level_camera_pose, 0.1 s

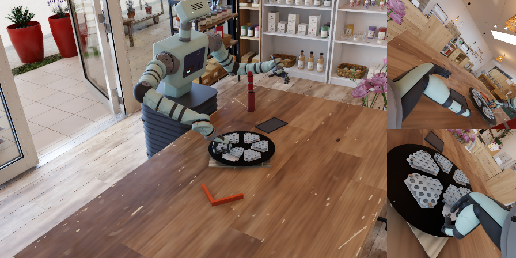R 63 969 1512, -5 100 0, 99 5 15, 8, tips 15 25 90, 15 54 91, 5 36 62. L 416 852 2083, -60 3 -80, -80 -10 59, 81, tips 13 10 103, 18 -88 105, 4 -90 106. Base. Camera 1007, -3 48 88, 100 7 0
R516742628495600500599505515008t500500500i500500500m500500500 L604713771440503420420490559081t500500500i500500500m500500500 B500500500

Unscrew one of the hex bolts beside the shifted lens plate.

R516742628496600501598504483008 L604713771441503420420491559081t500499500i500499500
